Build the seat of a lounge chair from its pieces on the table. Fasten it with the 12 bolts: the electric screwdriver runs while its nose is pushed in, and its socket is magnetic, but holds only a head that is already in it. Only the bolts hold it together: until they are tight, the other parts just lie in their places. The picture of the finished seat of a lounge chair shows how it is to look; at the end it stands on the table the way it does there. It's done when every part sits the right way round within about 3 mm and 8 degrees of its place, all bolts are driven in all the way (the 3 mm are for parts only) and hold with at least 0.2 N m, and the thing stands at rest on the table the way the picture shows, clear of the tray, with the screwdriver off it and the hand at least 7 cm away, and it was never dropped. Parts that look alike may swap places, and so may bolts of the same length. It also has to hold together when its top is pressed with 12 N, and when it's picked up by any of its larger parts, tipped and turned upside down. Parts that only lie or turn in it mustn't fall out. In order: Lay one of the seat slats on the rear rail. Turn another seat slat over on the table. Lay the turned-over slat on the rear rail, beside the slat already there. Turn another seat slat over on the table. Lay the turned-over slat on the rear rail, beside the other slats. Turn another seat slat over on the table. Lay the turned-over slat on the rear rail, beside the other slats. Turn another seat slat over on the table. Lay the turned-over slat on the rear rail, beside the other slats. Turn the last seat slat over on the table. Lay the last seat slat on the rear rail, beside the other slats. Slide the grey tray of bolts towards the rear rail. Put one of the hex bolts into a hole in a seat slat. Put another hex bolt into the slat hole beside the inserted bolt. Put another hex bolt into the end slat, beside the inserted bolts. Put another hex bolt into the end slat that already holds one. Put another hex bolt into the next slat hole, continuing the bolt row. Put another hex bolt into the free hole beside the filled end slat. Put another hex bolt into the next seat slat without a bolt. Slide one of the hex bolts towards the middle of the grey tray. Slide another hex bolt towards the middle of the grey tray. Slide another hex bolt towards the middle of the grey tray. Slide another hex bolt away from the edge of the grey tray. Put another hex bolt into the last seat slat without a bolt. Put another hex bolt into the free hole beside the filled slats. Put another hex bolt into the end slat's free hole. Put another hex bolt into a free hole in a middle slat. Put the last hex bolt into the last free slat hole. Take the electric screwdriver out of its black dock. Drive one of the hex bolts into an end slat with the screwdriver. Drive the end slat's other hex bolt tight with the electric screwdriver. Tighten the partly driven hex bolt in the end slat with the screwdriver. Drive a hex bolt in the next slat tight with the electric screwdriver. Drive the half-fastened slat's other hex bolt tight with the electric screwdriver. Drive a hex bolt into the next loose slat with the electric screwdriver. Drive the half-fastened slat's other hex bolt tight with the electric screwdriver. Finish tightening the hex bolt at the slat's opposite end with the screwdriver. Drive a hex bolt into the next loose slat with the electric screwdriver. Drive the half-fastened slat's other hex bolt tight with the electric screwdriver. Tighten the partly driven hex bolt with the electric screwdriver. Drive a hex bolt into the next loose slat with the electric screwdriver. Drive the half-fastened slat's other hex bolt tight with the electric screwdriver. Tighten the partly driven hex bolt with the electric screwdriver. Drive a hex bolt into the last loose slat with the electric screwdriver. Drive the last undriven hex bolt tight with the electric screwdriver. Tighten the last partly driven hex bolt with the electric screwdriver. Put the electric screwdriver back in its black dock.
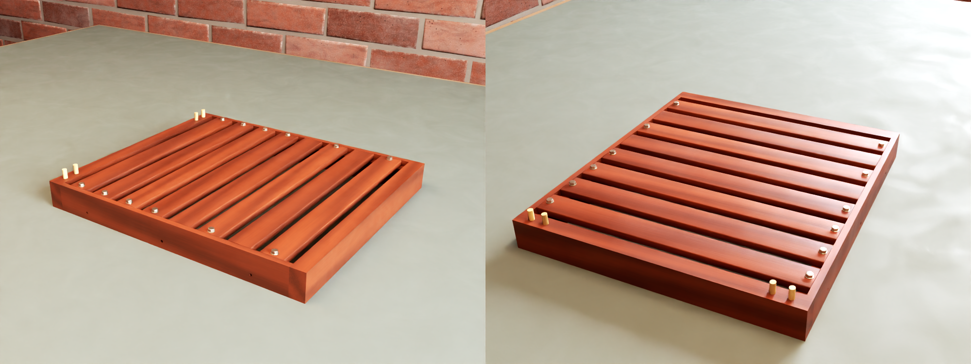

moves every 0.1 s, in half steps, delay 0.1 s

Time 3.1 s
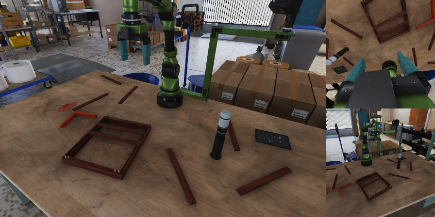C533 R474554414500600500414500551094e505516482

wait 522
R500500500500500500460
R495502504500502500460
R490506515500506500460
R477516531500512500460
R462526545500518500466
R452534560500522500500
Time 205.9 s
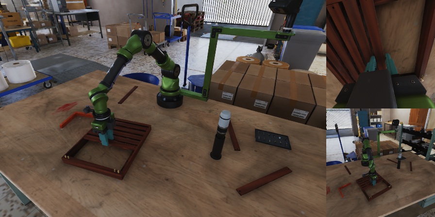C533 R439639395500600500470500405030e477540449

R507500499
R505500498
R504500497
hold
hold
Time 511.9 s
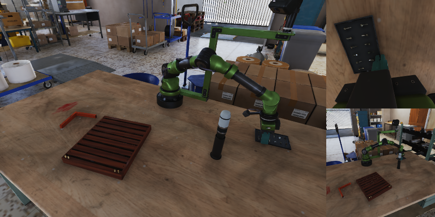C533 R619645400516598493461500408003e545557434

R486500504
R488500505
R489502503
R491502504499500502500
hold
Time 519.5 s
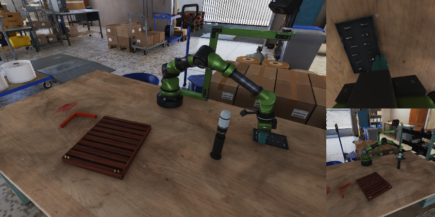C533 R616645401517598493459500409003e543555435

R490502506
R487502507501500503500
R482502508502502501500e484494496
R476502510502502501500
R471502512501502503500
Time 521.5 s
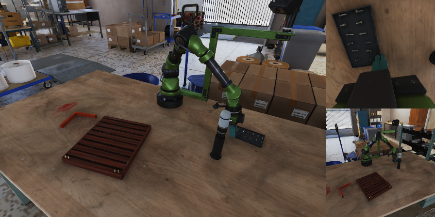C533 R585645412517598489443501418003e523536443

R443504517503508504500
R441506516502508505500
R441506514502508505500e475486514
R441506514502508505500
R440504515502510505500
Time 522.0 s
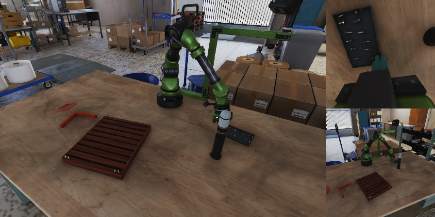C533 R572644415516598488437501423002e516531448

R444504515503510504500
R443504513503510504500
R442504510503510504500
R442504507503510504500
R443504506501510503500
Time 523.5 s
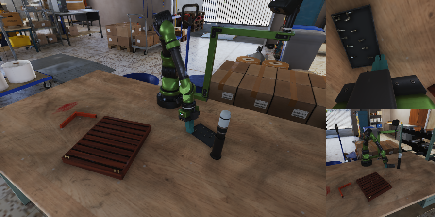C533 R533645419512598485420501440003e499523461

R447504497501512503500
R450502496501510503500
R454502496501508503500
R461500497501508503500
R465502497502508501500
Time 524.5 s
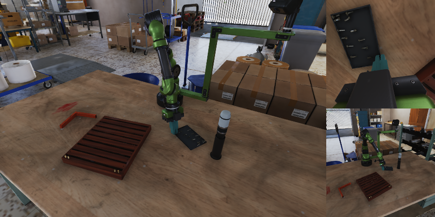C533 R514645417510598484414500449003e490524465

R483502498
R487500500502506501500
hold
R494500499501504503500
hold
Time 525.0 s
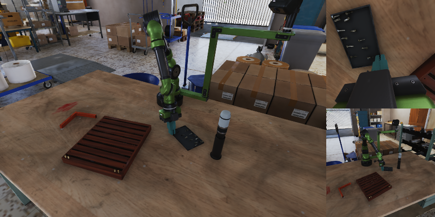C533 R512645416510598485413501450003e489524466

hold
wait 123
R494500499
R491500500
R487500502
R486502504
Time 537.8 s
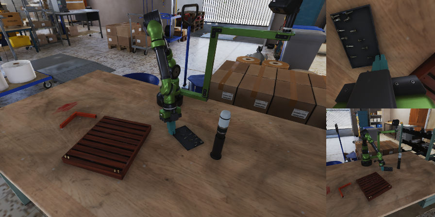C533 R511645416509598485413501450003e489524466

R483502507
R479502509
R478502511
R477502513
R477502513
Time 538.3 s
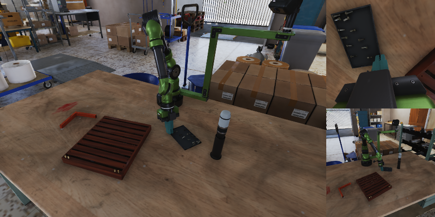C533 R508645417510598484413501451003e488524468

R477502513
R478502511
R479502509
R485504508
R487504507
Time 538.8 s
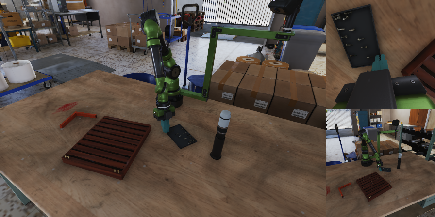C533 R504645420509598484413501451003e486523470

hold
R490504506
hold
hold
hold
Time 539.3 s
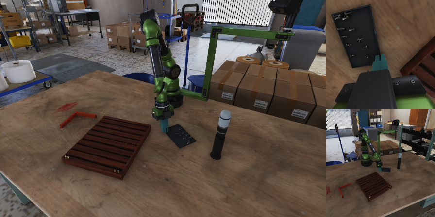C533 R503645420510598484413501451003e485523471

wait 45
R494502503
R496502503
hold
R500500500502500501514
R500500500502500501506
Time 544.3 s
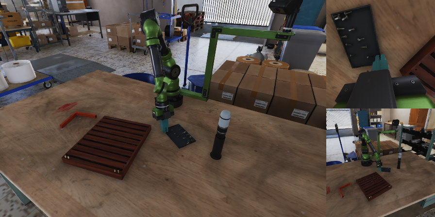C533 R503645420509598484413500451003e485523471

hold
hold
R500500500500500500494
hold
hold
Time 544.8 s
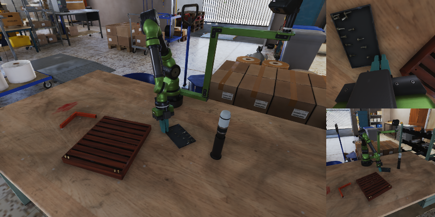C533 R503645420509598485413500451007e485523470

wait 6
R500500500500500500503
R500500500500500500503
R500500500500500500503
R500500500500500500503
R500500500500500500496
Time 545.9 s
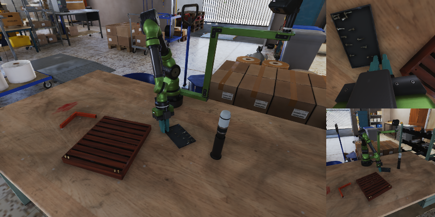C533 R503645420509598485413500451014e485523470

hold
hold
R500500500500500500504
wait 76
R500498500
R500494500
R500486500499500502500
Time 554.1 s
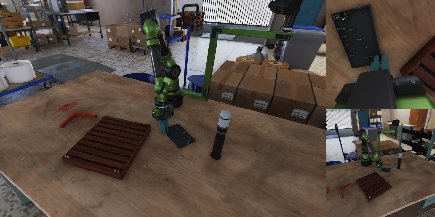C533 R503644420509598485413501451008e485523471

R500476500499498502500
R503468499499492506514
R504462497500484513500e526484528
R505460496499476520500
R506464492498466526500
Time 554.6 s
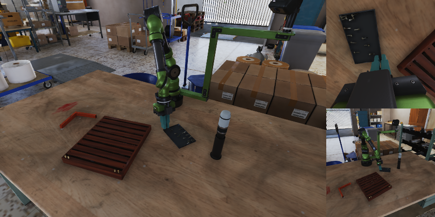C533 R503637420504599485416495446008e490520477

R512470490496458532500
R514474491497456535500
R514478491501454537500
R514484491503454538500
R516490491503456538500
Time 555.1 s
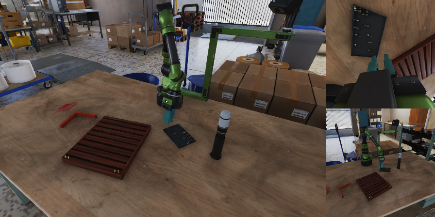C533 R506629418481596480449473419022e502516480

R516494491504456539500
R515498490504458539500
R515500492506458540500
R517504493510458541500
R516508491511460542500
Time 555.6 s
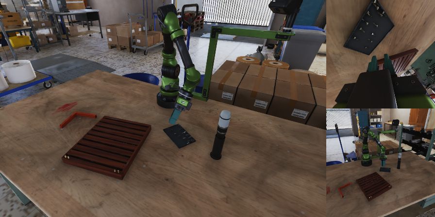C533 R511627415457585471498467406022e505518471

R516514491511462542500
R518520492510462544500
R519522494511466542500
R519524494511472538500
R516522495509476530500
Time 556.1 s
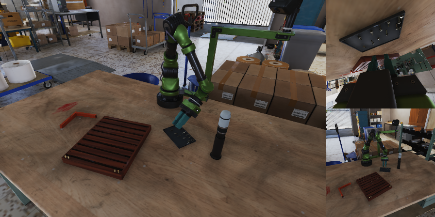C533 R516631413437567460543486411022e513527452

R510518498507484522500
R504510500504492514500
R502504501
hold
hold
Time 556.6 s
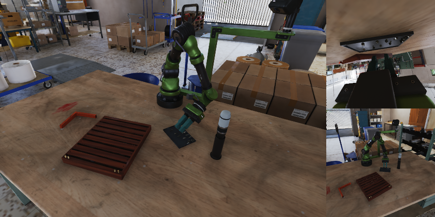C533 R518635412432557455556500417022e521534445

hold
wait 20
R500502500500498500490
R499504497500500500500
R500508496
R501512494
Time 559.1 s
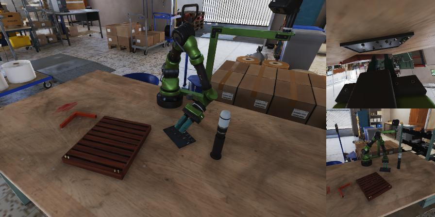C533 R518636412432557455555500417022e521534444

R502516496
R504518497500502500500
R504516497e500518482
R501514498
R501512498
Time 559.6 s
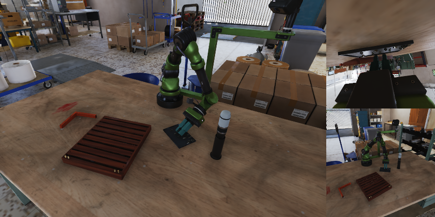C533 R519640411431557456554500416012e522538440

R503510499
R502508501
R500506500
R500506500
hold
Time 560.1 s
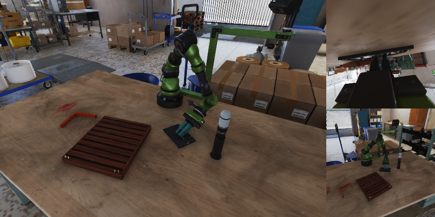C533 R519642411431557455554500416012e523540438

R500504500501500498488
hold
hold
hold
hold
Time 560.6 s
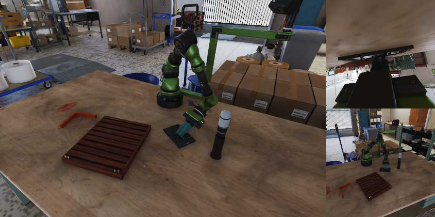C533 R519642411431557455554500416006e523540438

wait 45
R497500501
R497492501
R497478501500502500500
R496464498499504497500
R490450493498508492500
R480438487493514487500
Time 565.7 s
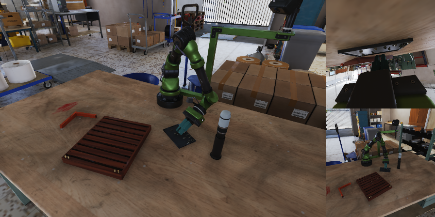C533 R519638411431558456553499415006e521536442

R465430477490522481500
R453428468488528476500
R447430460486532472500
R439436456482536470500
R435442461480540469500
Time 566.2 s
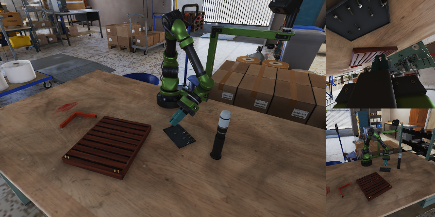C533 R508619404435568465531482407006e509522461

R430446465481544467500
R423452466479546466500
R417458465478546468500
R416468471480546469500
R415478477480546469500e464504504
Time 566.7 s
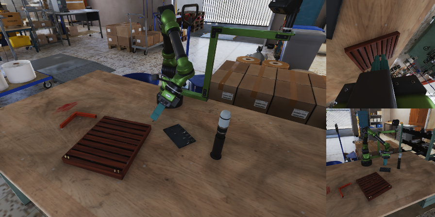C533 R488605393447581476482462409006e503518472

R412488482478548470500
R409496488479548471500
R407506491479548471500
R406514493479550471500
R404520501480548474500
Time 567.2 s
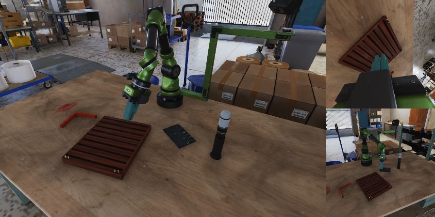C533 R463602389463591480433459438006e492521472

R403522507480548474500
R404526510480546474500
R405532513482544474500
R408540515484544475500
R415548516484542478500e435538504
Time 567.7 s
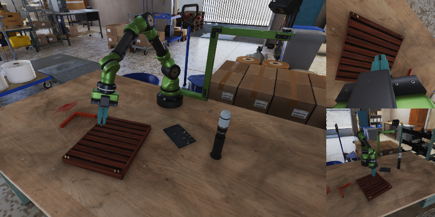C533 R436609391478595476405474483006e477527471

R419554520484540478500
R424558523485538481500
R436556522486532484500
R448550522490524485500
R465536515494516490500
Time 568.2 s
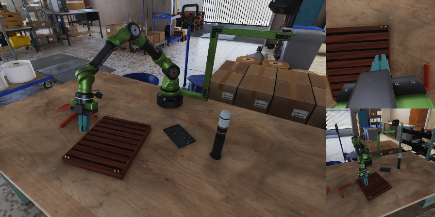C533 R414624396487594469403494522006e461538473

R480522508496510495500
R491510504498506499500
hold
hold
hold
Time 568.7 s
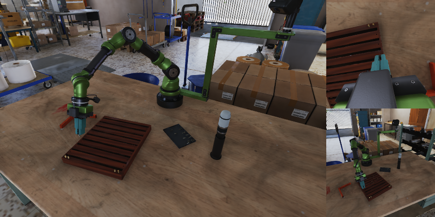C533 R409630398489594467405500531006e456542474

hold
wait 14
R501504498
R501512494
R501520494
R499524497
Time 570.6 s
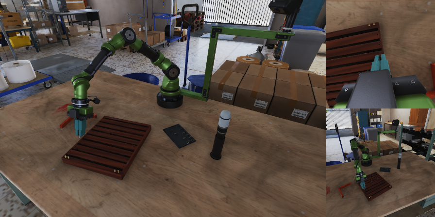C533 R409632398489594467405500530006e456543473

R497522501
R499516502
R500508500
R500504500
hold
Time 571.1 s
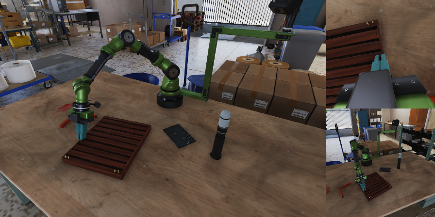C533 R409636397489594467405500531006e455545472

R502502501
R502502501
R499502502
R499504502
R501504503
